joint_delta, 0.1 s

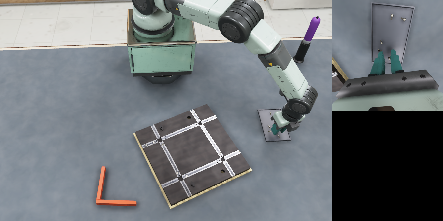R joints -43 72 13 66 -11 50 39, 363 423 32, -13 -4 -99, -28 96 0, 20. Camera 1001 -31 1071, -58 3 -81, 5 100 0

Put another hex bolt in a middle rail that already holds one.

R499505500495500500500490
